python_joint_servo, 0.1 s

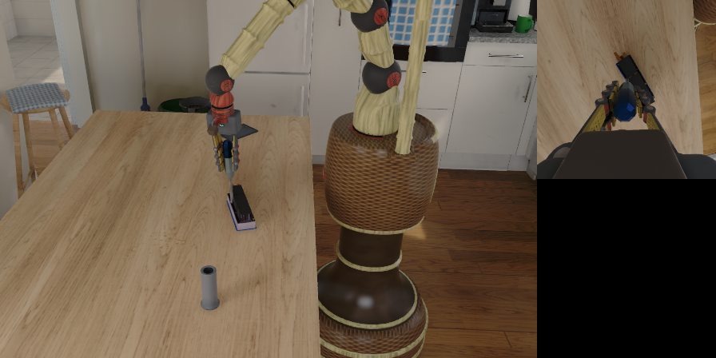R joints -33 21 24 90 -5 51 139, 514 290 176, -5 -12 -99, -97 23 2, 29. Torso joints 204. Base. Camera 330 1735 944, 4 -87 -49, -100 -5 1
arm.servo_j([-0.574, 0.361, 0.412, 1.577, -0.092, 0.897, 2.433])
arm.gripper.move(0.029)
torso.move(0.204)
base.move(0.000, 0.000, 0.000)

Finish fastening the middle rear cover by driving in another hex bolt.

arm.servo_j([-0.573, 0.363, 0.415, 1.578, -0.089, 0.887, 2.431])
arm.gripper.move(0.015)
